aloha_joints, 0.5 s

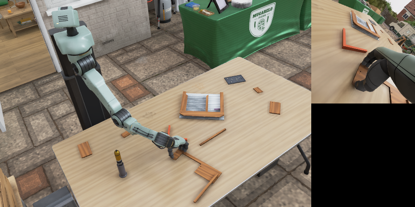R joints -19 39 63 38 -100 -84, 617 311 24, 1 1 -100, -35 94 1, 67, tips 19 16 149, 27 100 150, 5 104 150, -16 98 145. Torso joints 555. Base. Camera 1614 -219 1331, -72 31 -63, 47 88 -10
[-0.325, 0.685, 1.097, 0.662, -1.746, -1.475, 0.58, 0.019, 0.016, 0.149, 0.027, 0.100, 0.150, 0.005, 0.104, 0.150, -0.016, 0.098, 0.145, 0.555, 0.000, 0.000, 0.000]

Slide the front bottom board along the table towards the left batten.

[-0.342, 0.689, 1.084, 0.662, -1.839, -1.590, 0.45, 0.022, 0.041, 0.145, 0.027, 0.087, 0.149, 0.005, 0.093, 0.149, -0.016, 0.098, 0.145, 0.554, 0.000, 0.000, 0.000]
